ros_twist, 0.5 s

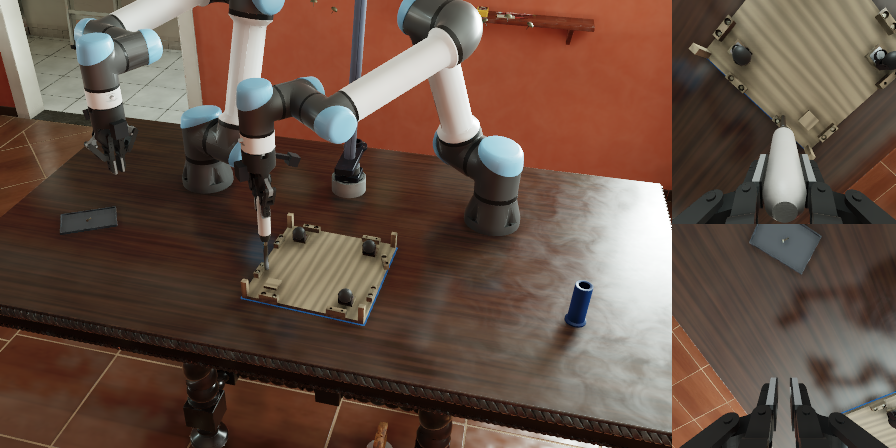R 465 -449 276, 0 0 -100, -87 50 0, 11. L 446 -101 205, 0 1 -100, 75 66 1, 29. Camera 1724 401 1075, -80 -20 -56, -25 97 1

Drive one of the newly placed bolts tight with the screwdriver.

right_twist: {linear: {x: 0.000, y: 0.000, z: 0.000}, angular: {x: 0.00, y: 0.00, z: 0.00}}
right_gripper: {position: 0.011}
left_twist: {linear: {x: 0.000, y: -0.002, z: -0.004}, angular: {x: 0.00, y: 0.00, z: 0.00}}
left_gripper: {position: 0.000}
